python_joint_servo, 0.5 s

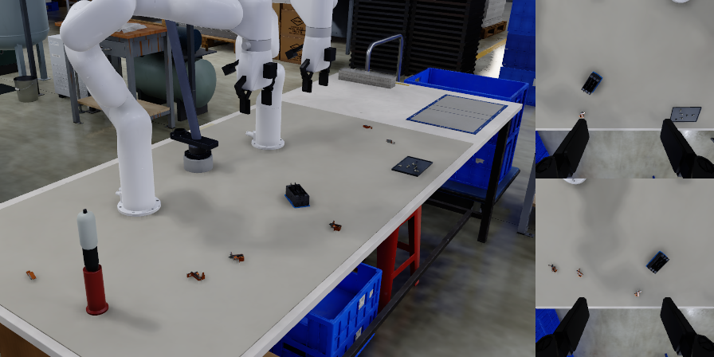R joints 61 -29 -24 124 -12 83 -138, 359 -157 332, 0 0 -100, 0 100 0, 89. L joints 44 -24 -10 124 -4 80 -144, 365 141 325, 0 0 -100, 0 100 0, 89. Camera 1234 -1352 788, -52 75 -41, 82 58 2
right.servo_j([1.073, -0.508, -0.419, 2.172, -0.201, 1.443, -2.414])
right.gripper.move(0.089)
left.servo_j([0.772, -0.415, -0.175, 2.160, -0.072, 1.391, -2.518])
left.gripper.move(0.089)

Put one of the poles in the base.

right.servo_j([1.038, -0.510, -0.423, 2.198, -0.205, 1.417, -2.340])
right.gripper.move(0.049)
